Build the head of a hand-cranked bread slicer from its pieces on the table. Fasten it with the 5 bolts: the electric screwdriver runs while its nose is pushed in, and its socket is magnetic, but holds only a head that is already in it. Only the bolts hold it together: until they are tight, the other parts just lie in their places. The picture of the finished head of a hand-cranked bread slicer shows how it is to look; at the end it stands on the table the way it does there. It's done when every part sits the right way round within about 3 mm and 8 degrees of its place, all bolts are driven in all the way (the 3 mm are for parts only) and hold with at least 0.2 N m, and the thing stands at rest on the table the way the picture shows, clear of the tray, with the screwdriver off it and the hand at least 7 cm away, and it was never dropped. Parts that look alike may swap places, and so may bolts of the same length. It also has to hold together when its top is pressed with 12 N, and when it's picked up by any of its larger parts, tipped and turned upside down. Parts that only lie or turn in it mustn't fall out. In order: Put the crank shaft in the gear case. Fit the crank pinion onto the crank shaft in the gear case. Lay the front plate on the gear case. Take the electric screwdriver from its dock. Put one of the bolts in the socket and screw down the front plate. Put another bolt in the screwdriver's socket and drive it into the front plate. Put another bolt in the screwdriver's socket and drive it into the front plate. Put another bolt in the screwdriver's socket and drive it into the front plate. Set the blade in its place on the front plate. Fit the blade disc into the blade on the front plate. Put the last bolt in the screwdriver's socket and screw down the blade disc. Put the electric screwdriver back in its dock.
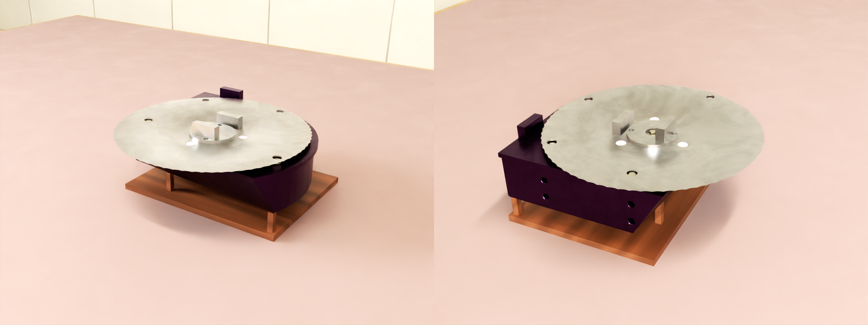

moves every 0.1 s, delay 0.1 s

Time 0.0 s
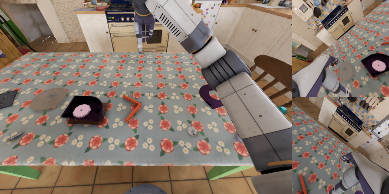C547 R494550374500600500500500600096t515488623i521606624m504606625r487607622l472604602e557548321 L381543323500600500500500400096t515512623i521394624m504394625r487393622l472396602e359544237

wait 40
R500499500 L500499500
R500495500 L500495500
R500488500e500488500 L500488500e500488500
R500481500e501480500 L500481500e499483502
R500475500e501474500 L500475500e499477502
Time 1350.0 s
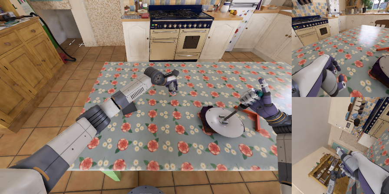C547 R601581330405467498504484599000t566594580i522539568m505537566r489535563l473535564e609621236 L546620373549584479459501409004t517467606i518439608m506457574r490460566l479461559e449596309

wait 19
R500501500
R500502499
R500503499
hold
R500501500
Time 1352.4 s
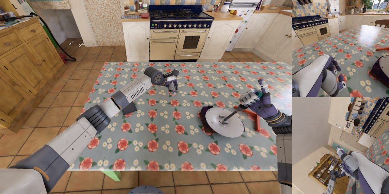C547 R601582330405467498504484599000t566594580i522539568m505537566r489535563l473535564e608621236 L546620373549584479459501409004t517467606i518439608m506457574r490460566l479461559e449596309

hold
hold
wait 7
R501500500
R502500500
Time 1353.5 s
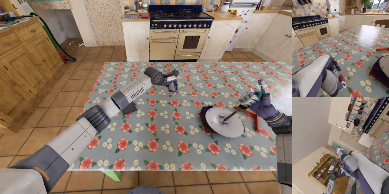C547 R602583330405467498504484599000t566594580i522539568m505537566r489535563l473535564e608621236 L546620373549584479459501409004t517467606i518439608m506457574r490460566l479461559e449596309

R502500500
R501500499
R501501499
R502501500
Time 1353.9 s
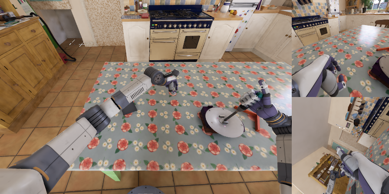C547 R602583330406467498504484599000t566594580i522539568m505537566r489535563l473535564e608621237 L546620373549584479459501409004t517467606i518439608m506457574r490460566l479461559e449596309

hold
R502500500
hold
R502500500
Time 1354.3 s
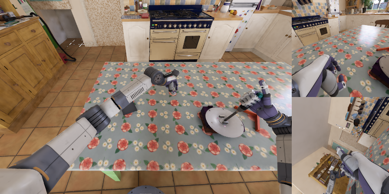C547 R603583330406467498504484599000t566594580i522539568m505537566r489535563l473535564e608621237 L546620373549584479459501409004t517467606i518439608m506457574r490460566l479461559e449596309

R501500500
R496501500500500496500r500502495
R490501500500500493500
R486500500500500491500
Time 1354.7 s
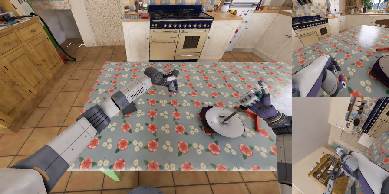C547 R602584330405469498503484599000t566594580i522539568m505537566r489535563l473535564e608621237 L546620373549584479459501409004t517467606i518439608m506457574r490460566l479461559e449596309

R485500500500500491500
R484501501500500491500m500502495
R484502501500500491500
R487502500499500493500
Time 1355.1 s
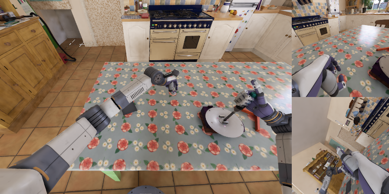C547 R595585330402480498501484599000t566594580i522539568m505537566r489535563l473535564e609620235 L546620373549584479459501409004t517467606i518439608m506457574r490460566l479461559e449596309

R491501500499500495500
R495501500500500497500l500501497
hold
Ri500501496
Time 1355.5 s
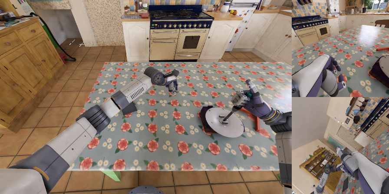C547 R592586331401485498500484599000t566594580i522539568m505537566r489535563l473535564e610620234 L546620373549584479459501409004t517467606i518439608m506457574r490460566l479461559e449596309

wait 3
Re468522522
hold
Rm500502495
hold
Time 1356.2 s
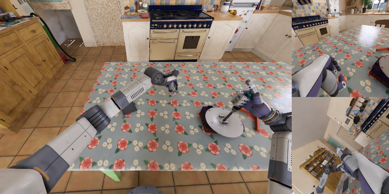C547 R592586330401485499501484599000t566594580i522539568m505537565r489535563l473535564e602626240 L546620373549584479459501409004t517467606i518439608m506457574r490460566l479461559e449596309

hold
hold
hold
hold
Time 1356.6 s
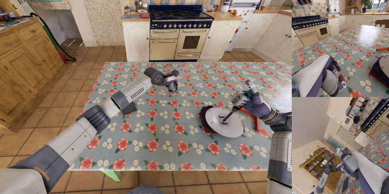C547 R592586331401485498501484599000t566594580i522539568m505537565r489535563l473535564e602625240 L546620373549584479459501409004t517467606i518439608m506457574r490460566l479461559e449596309

Ri500501495
hold
hold
hold
Rm500502495
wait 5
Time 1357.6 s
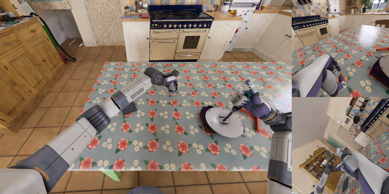C547 R592586330401485498501484599000t566594580i522539568m505537565r489535563l473535564e602625240 L546620373549584479459501409004t517467606i518439608m506457574r490460566l479461559e449596309

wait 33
R499500500500500499500
R498502500
R498503499500500498500
R499504499
R500504500500500500500
R500505501
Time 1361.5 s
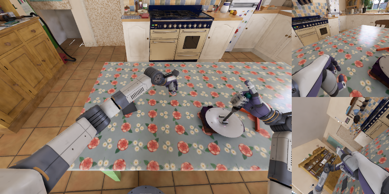C547 R592587330401488498500484599000t566594580i522539567m505537565r489535563l473535564e602625240 L546620373549584479459501409004t517467606i518439608m506457574r490460566l479461559e450596309

hold
R501504501
R501504501
R501505501
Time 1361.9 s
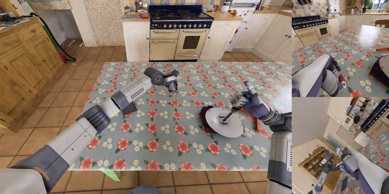C547 R591587330401488498500484599000t566594580i522539567m505537565r489535563l473535564e602626240 L546620373549584479459501409004t517467606i518439608m506457574r490460566l479461559e450596309

hold
hold
R502505501
hold
